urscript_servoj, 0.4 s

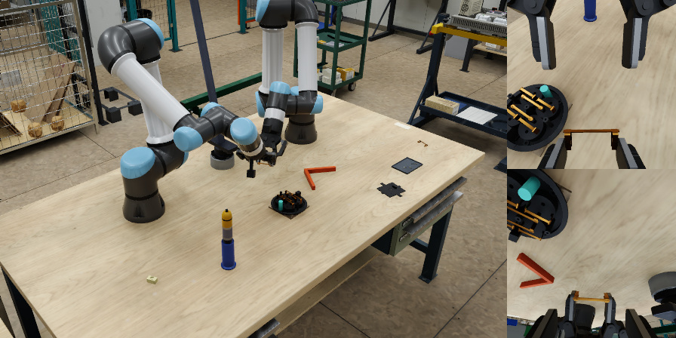R joints 12 -11 131 105 51 63, 304 -76 179, -33 58 -75, -84 -54 -5, 62. L joints 41 0 149 189 78 -15, 262 -3 135, 33 -57 -75, -87 -49 -1, 46. Camera 1393 -1133 1067, -62 59 -52, 68 73 0
servoj([0.2096, -0.1833, 2.2820, 1.8393, 0.8910, 1.0946]) # right
rq_move(70) # right
servoj([0.7191, 0.0050, 2.6020, 3.3052, 1.3561, -0.2596]) # left
rq_move(118) # left

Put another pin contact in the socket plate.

servoj([0.2836, -0.1235, 2.3303, 2.0011, 0.8709, 1.2528]) # right
rq_move(71) # right
servoj([0.7183, 0.0043, 2.6023, 3.3049, 1.3547, -0.2606]) # left
rq_move(130) # left
